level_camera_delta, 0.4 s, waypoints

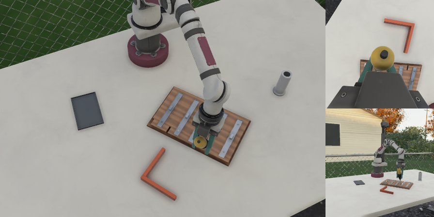R 120 948 497, -8 99 -15, -87 0 49, 32. Camera 1071, 0 83 56, 100 0 0

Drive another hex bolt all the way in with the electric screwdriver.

R507492513489500507468
